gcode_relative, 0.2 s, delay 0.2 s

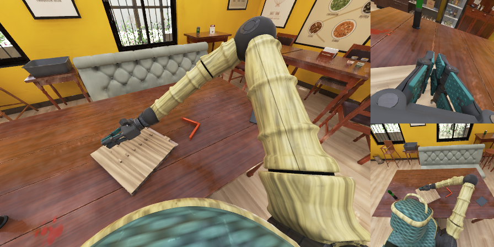R 547 262 92, -27 91 -31, 96 29 0, 6. Base. Camera 131 -16 549, 71 -14 -69, -20 -98 0

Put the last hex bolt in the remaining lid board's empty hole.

G91 G1 X0.1 Y0.3 Z-6.0 A0.0 B0.0 C0.0 S0.3
